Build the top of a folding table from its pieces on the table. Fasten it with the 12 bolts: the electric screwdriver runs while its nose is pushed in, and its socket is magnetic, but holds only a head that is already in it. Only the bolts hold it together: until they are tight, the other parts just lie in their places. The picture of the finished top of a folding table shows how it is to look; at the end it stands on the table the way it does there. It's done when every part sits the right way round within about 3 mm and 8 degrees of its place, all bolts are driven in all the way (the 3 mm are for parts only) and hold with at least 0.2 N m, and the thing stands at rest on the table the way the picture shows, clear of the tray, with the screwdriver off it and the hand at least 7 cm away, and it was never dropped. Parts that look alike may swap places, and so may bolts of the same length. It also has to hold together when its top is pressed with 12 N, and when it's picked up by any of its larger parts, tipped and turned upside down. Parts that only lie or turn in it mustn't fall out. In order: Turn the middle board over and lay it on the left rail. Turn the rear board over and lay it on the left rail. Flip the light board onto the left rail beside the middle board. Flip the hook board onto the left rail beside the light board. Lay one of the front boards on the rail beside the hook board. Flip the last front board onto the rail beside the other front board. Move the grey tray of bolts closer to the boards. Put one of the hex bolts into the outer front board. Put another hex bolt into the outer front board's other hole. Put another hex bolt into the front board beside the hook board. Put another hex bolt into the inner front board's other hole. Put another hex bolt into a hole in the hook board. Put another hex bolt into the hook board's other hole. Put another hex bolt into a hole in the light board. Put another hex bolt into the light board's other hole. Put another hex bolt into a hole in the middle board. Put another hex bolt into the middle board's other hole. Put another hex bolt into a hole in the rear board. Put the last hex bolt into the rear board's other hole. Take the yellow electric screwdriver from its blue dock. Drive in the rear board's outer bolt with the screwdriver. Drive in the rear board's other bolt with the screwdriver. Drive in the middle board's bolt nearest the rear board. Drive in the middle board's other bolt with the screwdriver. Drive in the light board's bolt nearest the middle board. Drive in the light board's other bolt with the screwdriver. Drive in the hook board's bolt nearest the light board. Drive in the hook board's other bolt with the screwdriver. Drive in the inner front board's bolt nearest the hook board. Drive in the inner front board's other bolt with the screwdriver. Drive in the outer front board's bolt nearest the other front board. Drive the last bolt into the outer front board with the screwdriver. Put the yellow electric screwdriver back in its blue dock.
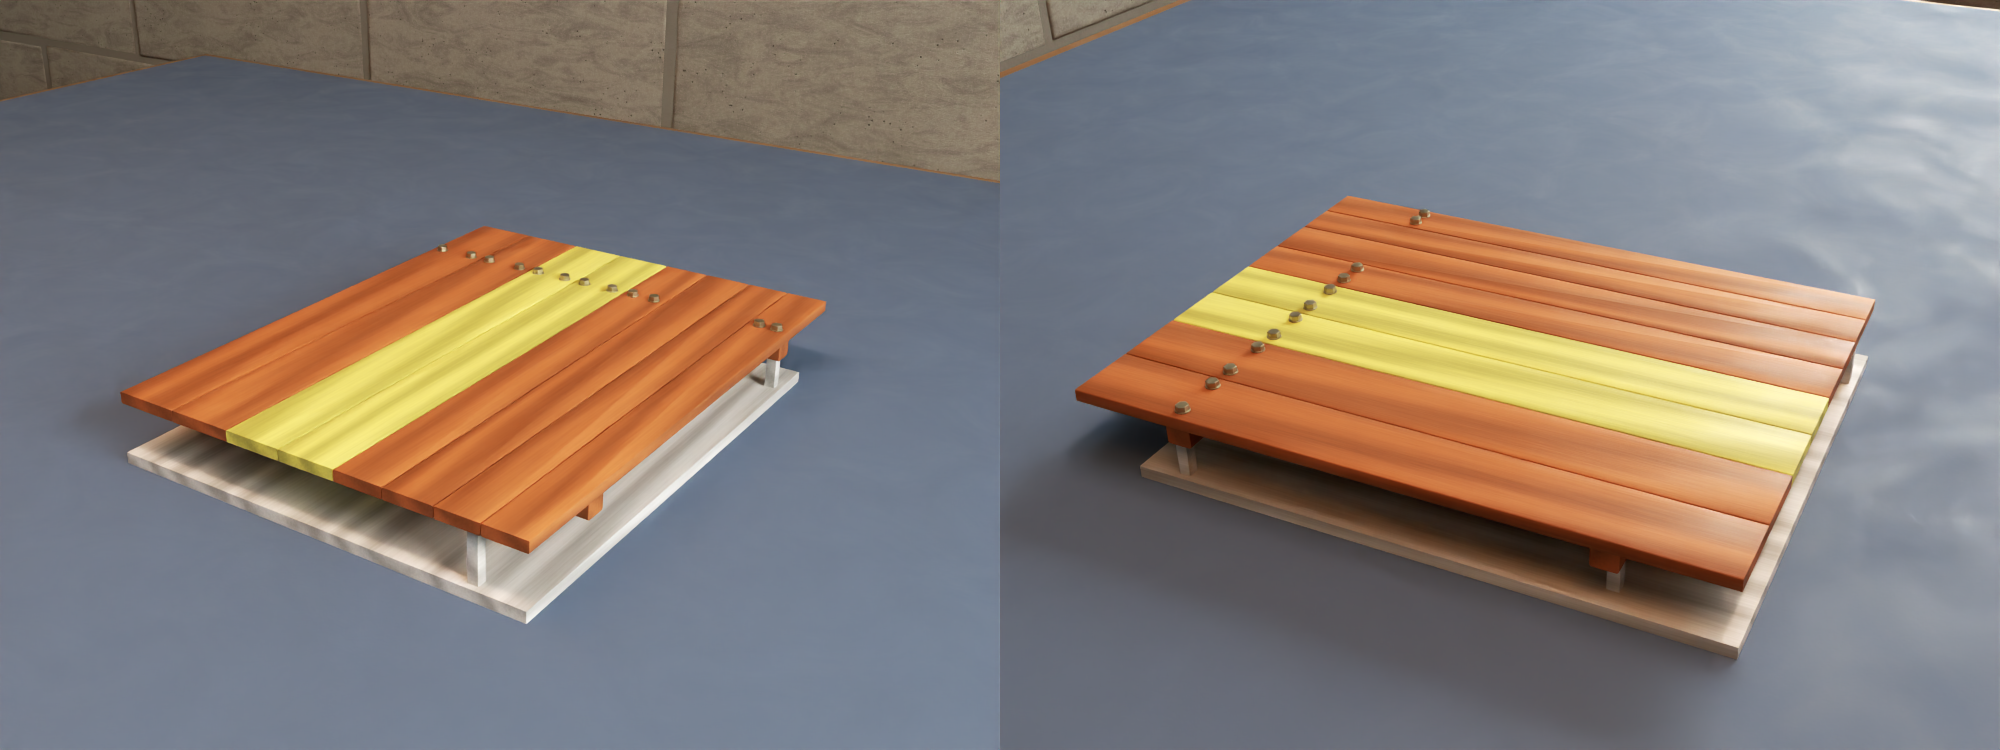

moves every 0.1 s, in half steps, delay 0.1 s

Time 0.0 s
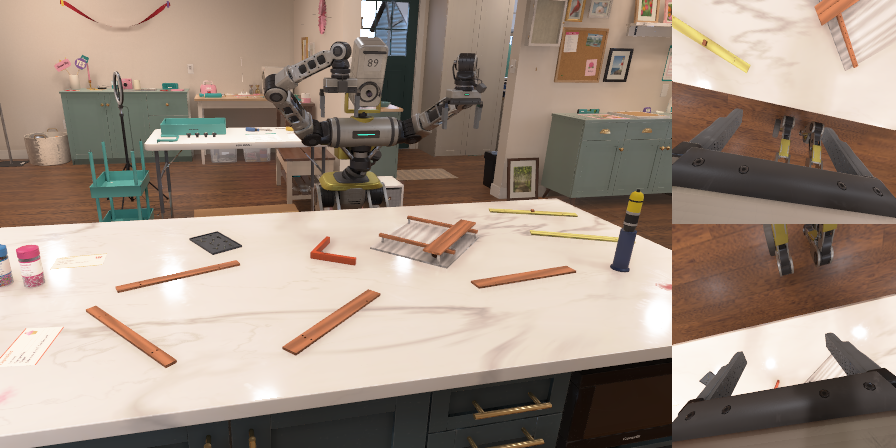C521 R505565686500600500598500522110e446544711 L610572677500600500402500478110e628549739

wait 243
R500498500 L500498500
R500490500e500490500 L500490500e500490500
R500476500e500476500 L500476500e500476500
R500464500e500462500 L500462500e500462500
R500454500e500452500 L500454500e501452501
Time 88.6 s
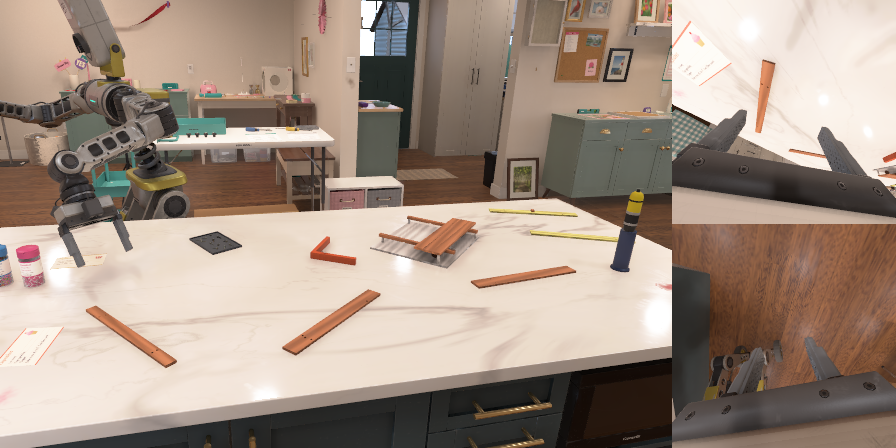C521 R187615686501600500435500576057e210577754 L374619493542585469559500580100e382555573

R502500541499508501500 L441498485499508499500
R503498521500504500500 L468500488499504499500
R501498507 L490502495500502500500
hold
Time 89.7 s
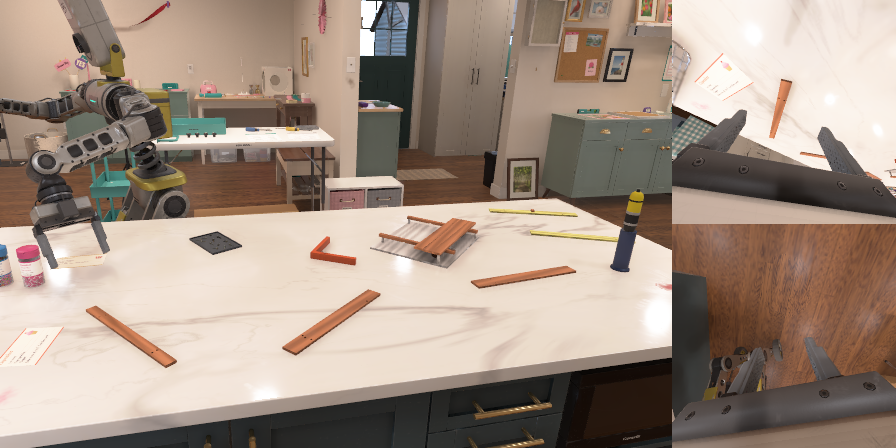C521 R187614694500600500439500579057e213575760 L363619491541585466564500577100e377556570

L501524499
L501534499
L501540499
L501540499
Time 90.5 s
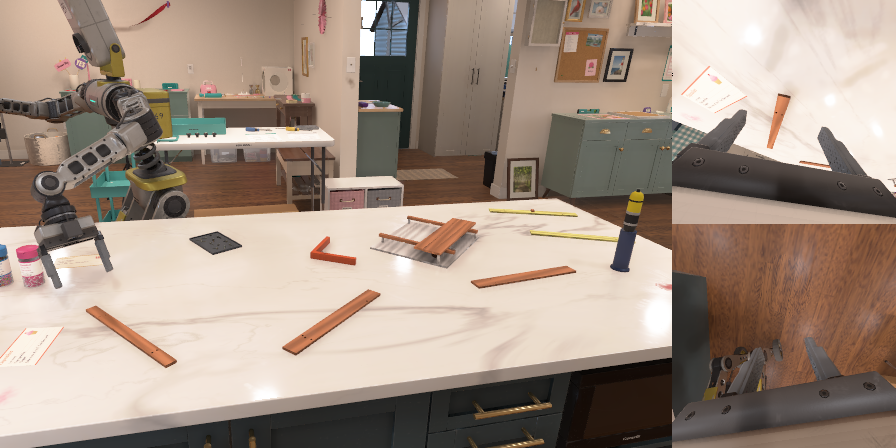C521 R187614694500600500439500579057e213575760 L364630490541585466564500577100e374559568

hold
L500500500
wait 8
L501504499500500500460
L506516495500500500460
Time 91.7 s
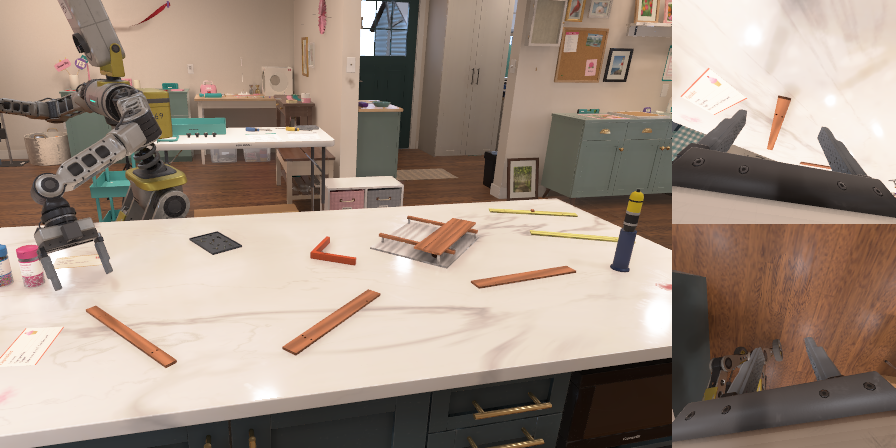C521 R187614694500600500439500579057e213575760 L364631490541585466564500577100e373559568

L510532491500500500460
L514548485500500500473
L514556485
L510550491
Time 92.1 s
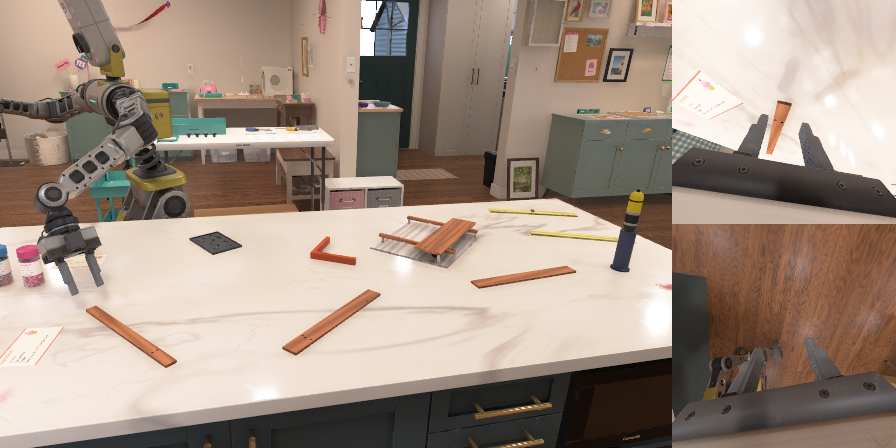C521 R187614694500600500439500579057e213575760 L366637488541585466564500577040e370561567

L506536495
L503522497
L500514500
L500506500
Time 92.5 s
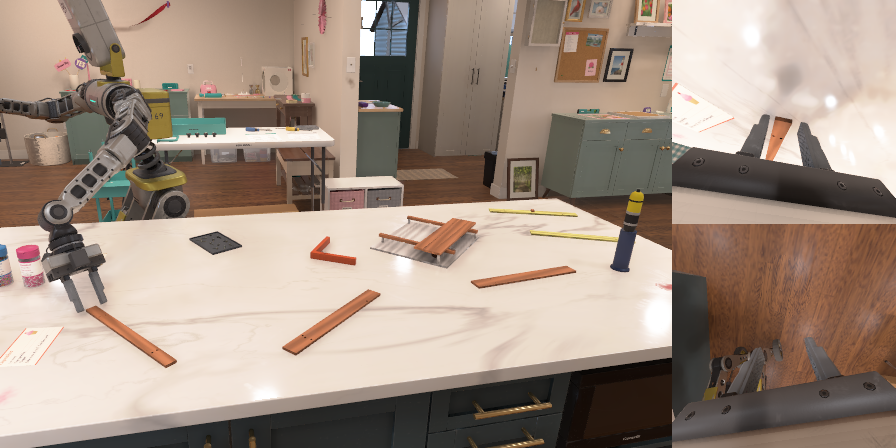C521 R187614694500600500439500579057e213575760 L367646487541585466564500577040e365566566

hold
hold
hold
L500504500500500500489
hold
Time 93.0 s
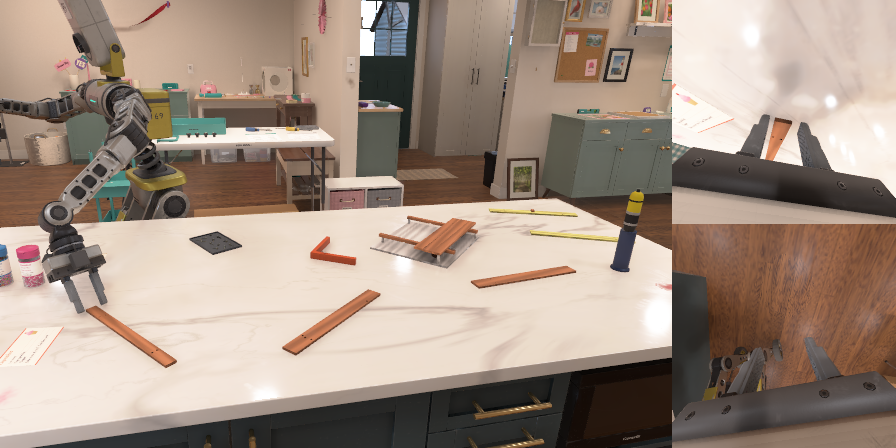C521 R187614694500600500439500579057e213575760 L367646487541585466564500577040e365566566

L499502499
hold
L499502499501500501495
hold
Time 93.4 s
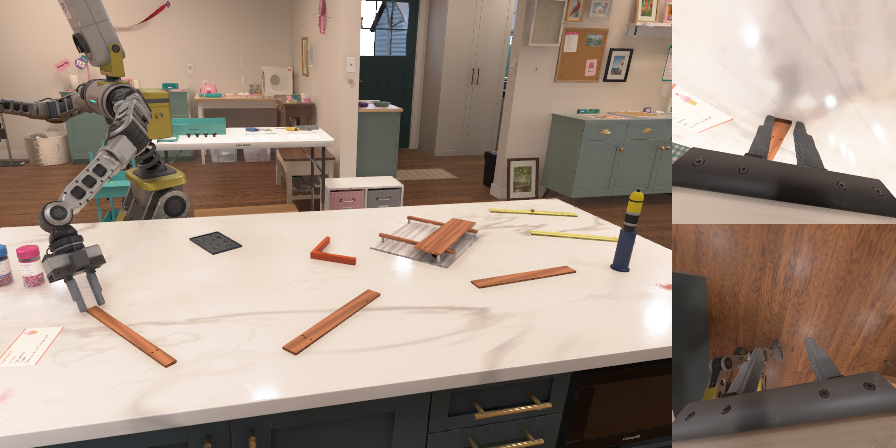C521 R187614694500600500439500579057e213575760 L367646487541585466564500577024e365566566

L500502500
L500502500500500500496
hold
L500502500500500500490
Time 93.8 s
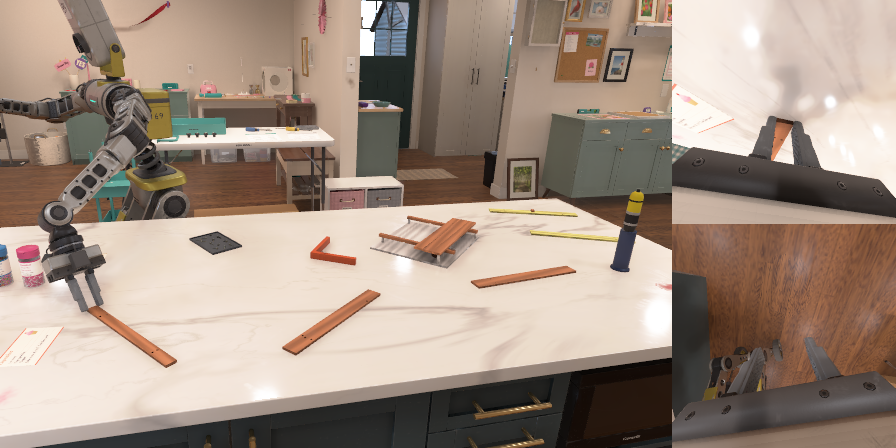C521 R187614694500600500439500579057e213575760 L367646487541585467564500577023e365566566

L500502500500500500490
L500502500500500500490
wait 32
L500500500
L500496500
L501492501500496500500
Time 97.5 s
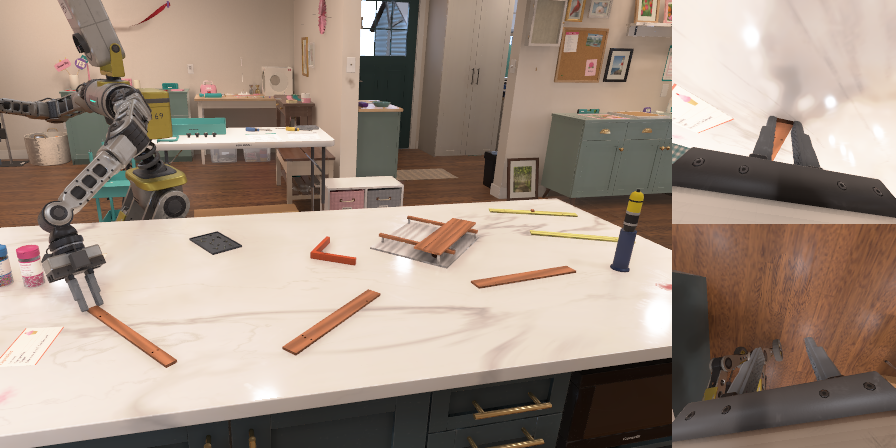C521 R187614694500600500439500579057e213575760 L367646487541585466564500577022e365566566

L502488509500490503500
L503488516500484503500
L507490523503478503500
L507492529504470504500
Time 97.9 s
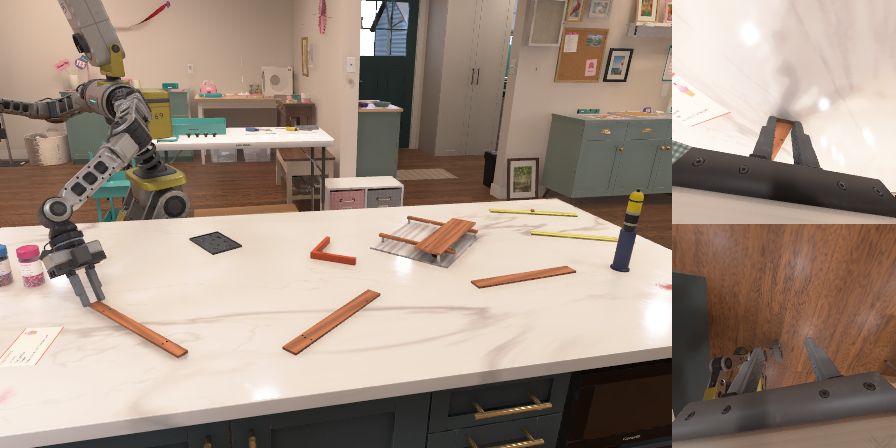C521 R187614694500600500439500579057e213575760 L368644489542586470557501582022e367565566

L509496535503464506500
L511500539501462504500
L511502539501460501500
L509502537501460501500
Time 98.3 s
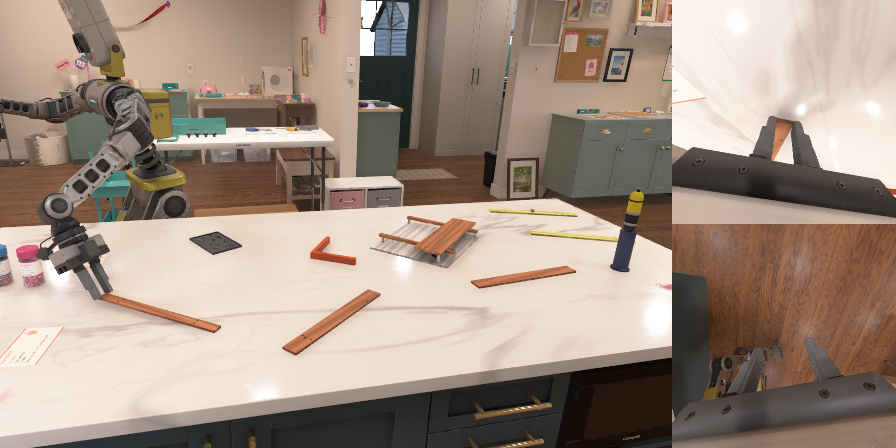C521 R187614694500600500439500579057e213575760 L370643497545588483533501594022e368564567

L508500536503460500500
L509500537503460500500
L509500537501460499500
L511498536502460496500
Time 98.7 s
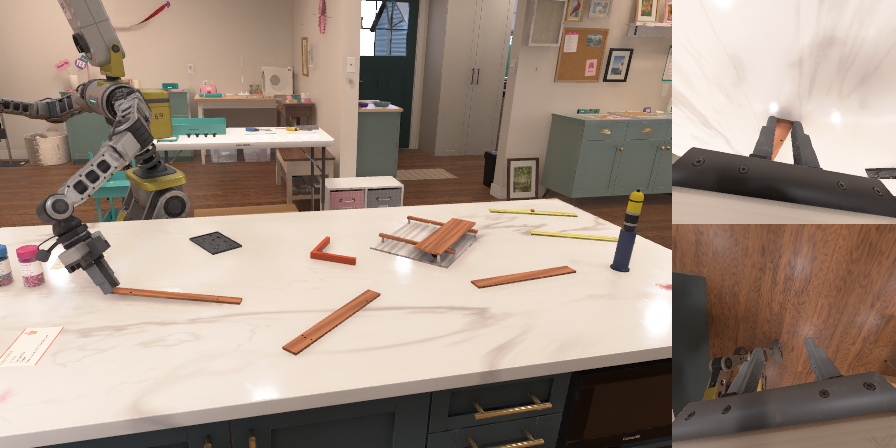C521 R187614694500600500439500579057e213575760 L372643506548588501499500600022e368564567

L509498537502462496500
L508502536500464494500
L508504530500470494500
L504508523502476496500
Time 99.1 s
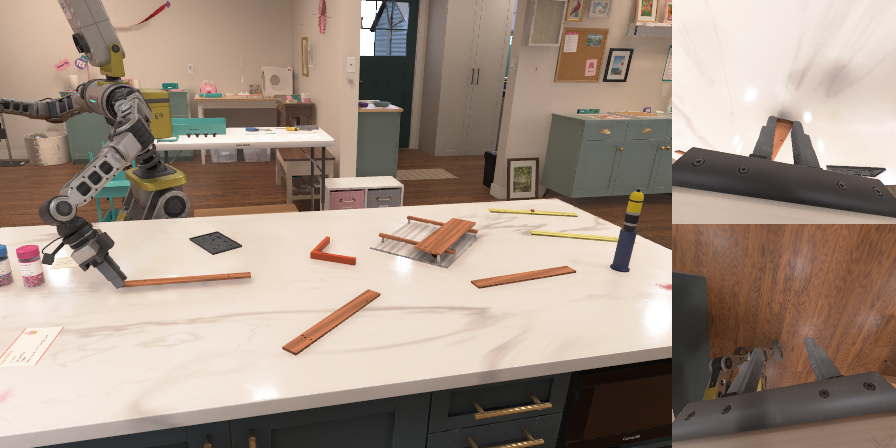C521 R187614694500600500439500579057e213575760 L374643513549586514473500596022e368565567

L502512514502484496500
L502512509500492497500
L501510504
L501508501
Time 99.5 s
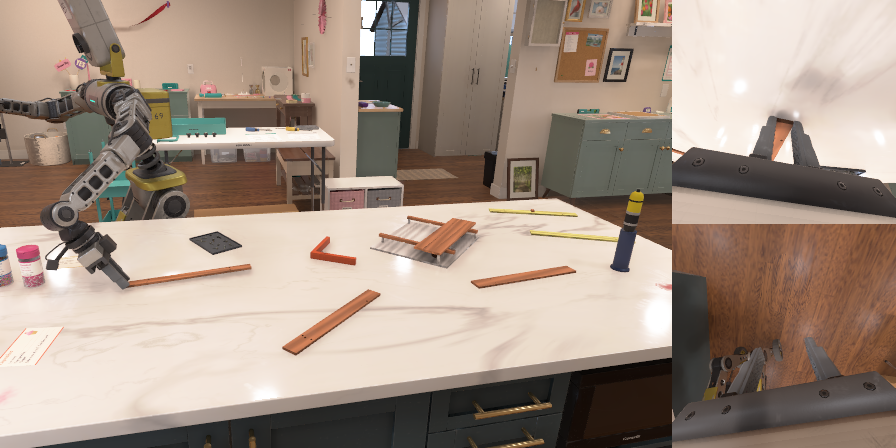C521 R187614694500600500439500579057e213575760 L375646515549585518465500594022e367566567

hold
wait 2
L499502499500500500500
hold
hold
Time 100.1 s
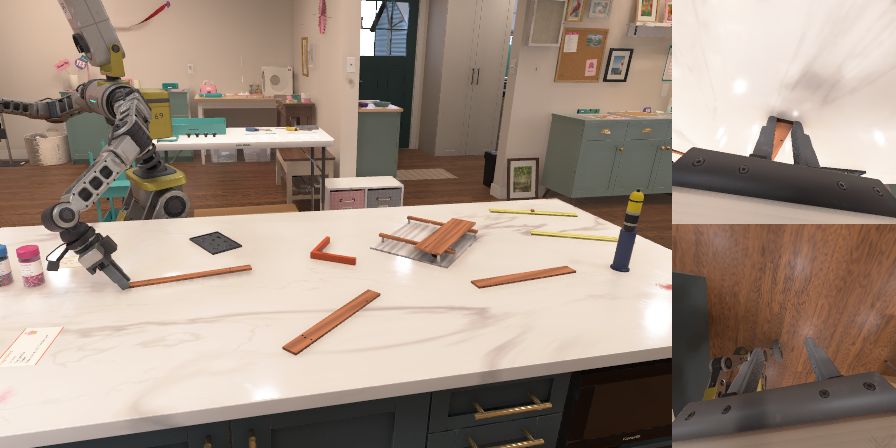C521 R187614694500600500439500579057e213575760 L375646515550585518465500594022e367566566

L500502500500500500523
hold
L500502500
hold
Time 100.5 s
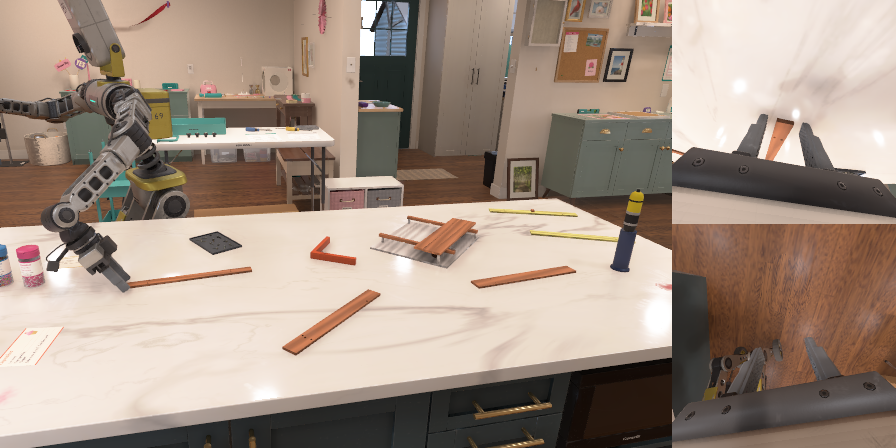C521 R187614694500600500439500579057e213575760 L375646515550585518465500594045e366566566

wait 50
L500498500
L500490500
L501476499
L500460500
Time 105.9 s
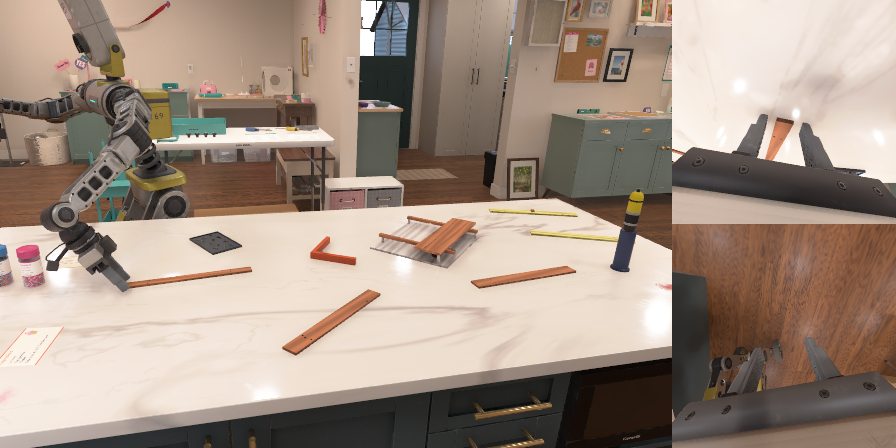C521 R187614694500600500439500579057e213575760 L375644515550585518465500594045e368565567

L497444500
L497434500499500501500
L489428499498500504500
L476424497498500507500
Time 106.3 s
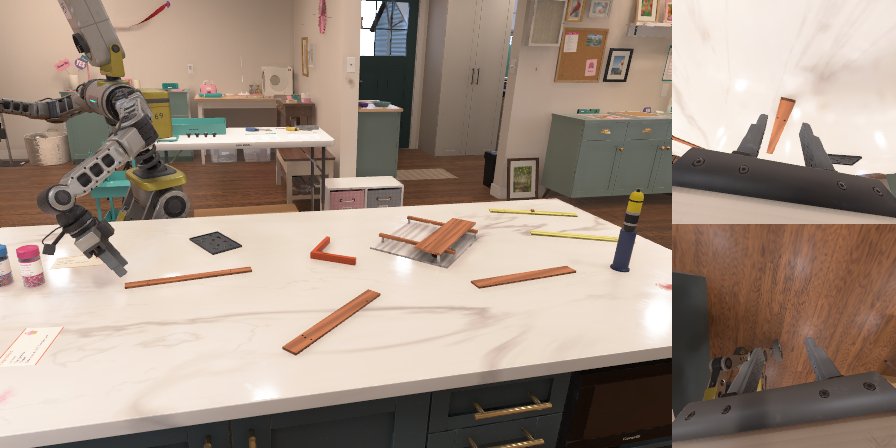C521 R187614694500600500439500579057e213575760 L374632515549585518465501594045e374559568

L463424495497500511535
L449424494495500518500
L442422495493500519500
L439424495493500519500
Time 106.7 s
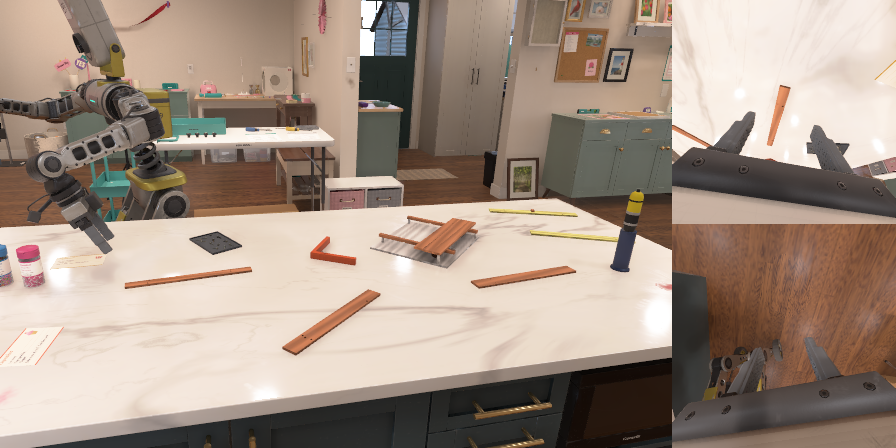C521 R187614694500600500439500579057e213575760 L367617514541590515465500594080e376556569

L437426495493500519500
L432426496493500522500
L432424496493500522500
L434424498492500521500e485482492
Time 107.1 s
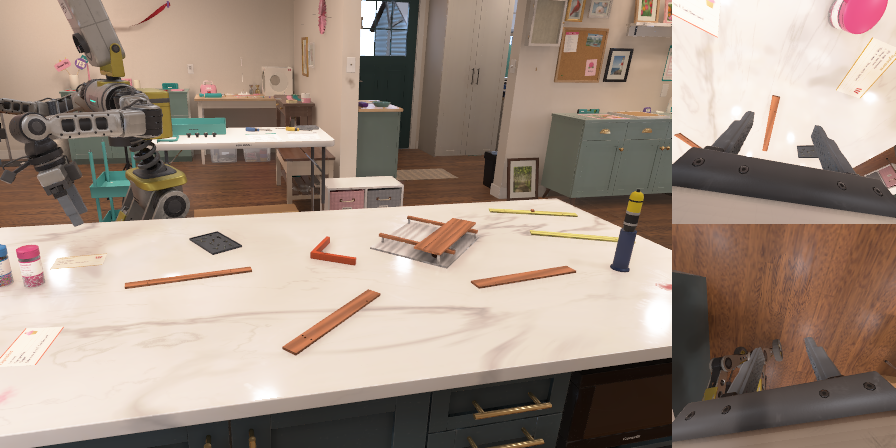C521 R187614694500600500439500579057e213575760 L351599513525596509465500594080e375553569

L434424498492500521500
L434422498492500521500
L436426498493500519500
L444434497493500517500e472478490
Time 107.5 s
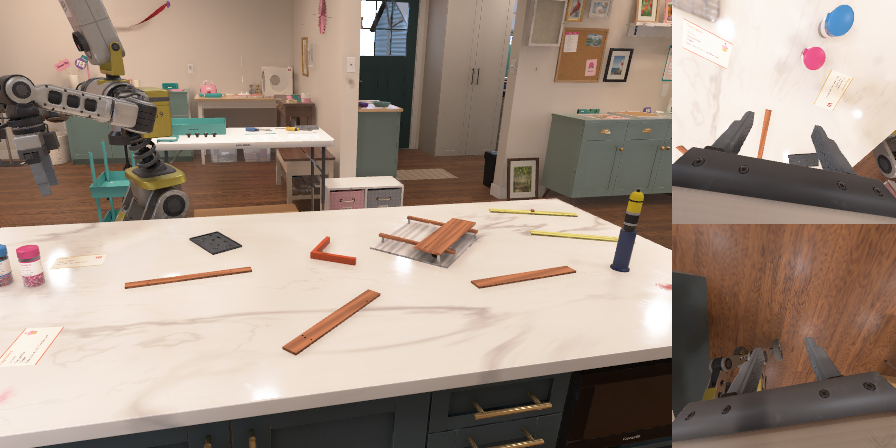C521 R187614694500600500439500579057e213574760 L337582513509600503465500594080e370550567

L456448496496500514500
L470464497498500510500
L483480499497500505500
hold
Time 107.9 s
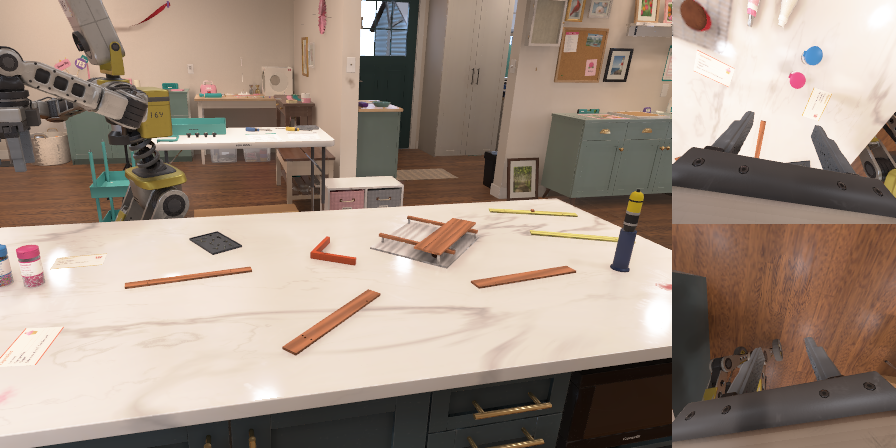C521 R187614694500600500439500579057e213574760 L329572512501600501465500594080e366547565

L500498500
L500500500
hold
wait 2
R501500504 L494500500500502500500 B497500494
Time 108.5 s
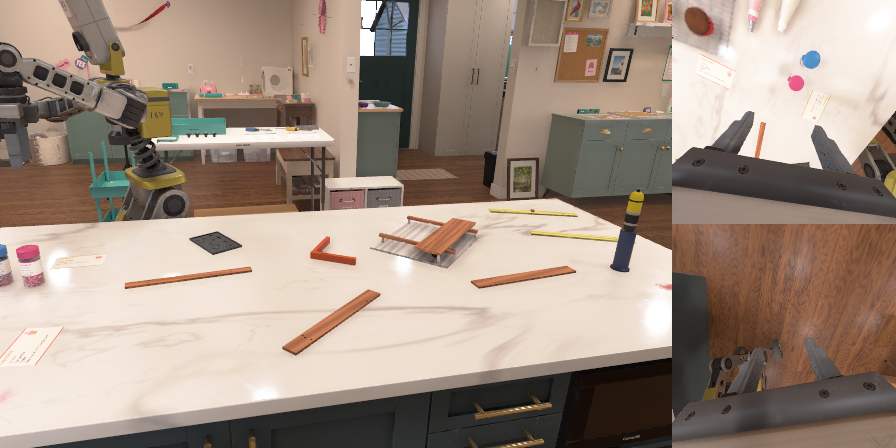C521 R187614694500600500439500579057e213574760 L328571512500600499465501594080e366547565

R501500516500504500500 L479500497500504500500 B490500482
R502500536500508500500 L456500499500508500500e471488491 B482501467
R504498550500510500500 L437498505500510500500 B476501454
R507498553500512500500 L432498508500510500500 B470501443
